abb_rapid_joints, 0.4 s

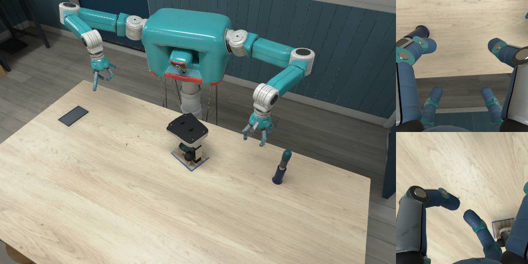R joints 81 93 -67 133 -73 86 148, 325 -330 300, 0 1 -100, 0 100 1, 12, tips 0 -13 111, 96 0 108, 0 12 111, -95 0 110. L joints 65 83 -58 97 -84 91 -30, 452 443 264, 0 0 -100, 52 -86 0, 83, tips 0 48 123, 48 0 124, 0 -48 124, -48 0 123. Torso joints 467. Base. Camera 1212 430 1079, -64 -21 -74, -29 96 -1
T_ROB_R: MoveAbsJ [81.4,92.9,-67.4,132.8,-73.4,86.3,148.4], vmax, fine, tool0;
T_ROB_R: g_MoveTo 11.8;
T_ROB_R: Set_thumb [0.0,-13.0,111.3];
T_ROB_R: Set_index [96.4,0.0,108.4];
T_ROB_R: Set_middle [0.0,12.2,111.2];
T_ROB_R: Set_ring [-94.6,0.0,110.1];
T_ROB_L: MoveAbsJ [65.2,83.1,-57.6,96.6,-84.0,91.2,-30.2], vmax, fine, tool0;
T_ROB_L: g_MoveTo 83.2;
T_ROB_L: Set_thumb [0.0,48.2,123.4];
T_ROB_L: Set_index [47.7,0.0,123.6];
T_ROB_L: Set_middle [0.0,-48.4,123.5];
T_ROB_L: Set_ring [-48.2,0.0,123.3];
Set_torso [466.8];
Set_base [0.0,0.0,0.0];

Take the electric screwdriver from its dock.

T_ROB_R: MoveAbsJ [81.4,92.9,-67.5,132.8,-73.4,86.4,148.4], vmax, fine, tool0;
T_ROB_R: g_MoveTo 11.6;
T_ROB_R: Set_index [96.6,0.0,108.8];
T_ROB_R: Set_middle [0.0,12.1,111.3];
T_ROB_R: Set_ring [-96.4,0.0,108.2];
T_ROB_L: MoveAbsJ [62.6,84.9,-56.7,80.3,-84.5,91.9,-83.0], vmax, fine, tool0;
T_ROB_L: g_MoveTo 84.1;
T_ROB_L: Set_thumb [0.0,48.5,123.4];
T_ROB_L: Set_index [48.3,0.0,123.6];
T_ROB_L: Set_middle [0.0,-49.1,123.8];
T_ROB_L: Set_ring [-48.9,0.0,123.3];
Set_base [0.2,0.0,0.0];
